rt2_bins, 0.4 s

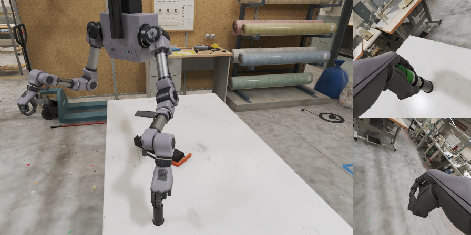R 499 -331 208, 0 0 -100, 100 0 0, 0, tips 16 41 108, 21 50 109, 5 44 70, -11 40 62, -27 38 56. L 560 580 120, -8 -4 -100, -90 -42 9, 28, tips 15 -25 124, 22 -69 125, 5 -68 125, -12 -43 56, -28 -40 50. Base. Camera 1134 997 831, -77 -46 -45, -52 85 2

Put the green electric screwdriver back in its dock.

0 128 128 128 128 128 128 254 128 128 128 128 128 128 128 128 128 128 128 128 128 128 128 128 128 126 128 128 128 221 127 126 127 128 129 128 128 128 128 128 128 128 128 128 128 128 128 128
